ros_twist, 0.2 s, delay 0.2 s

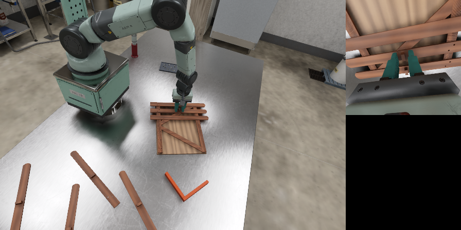R 390 125 35, 0 1 -100, -89 -45 0, 26. Camera 527 -560 773, -16 64 -75, 92 37 12

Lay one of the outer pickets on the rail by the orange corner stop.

twist: {linear: {x: 0.002, y: -0.040, z: 0.065}, angular: {x: -0.04, y: -0.02, z: -0.09}}
gripper: {position: 0.026}
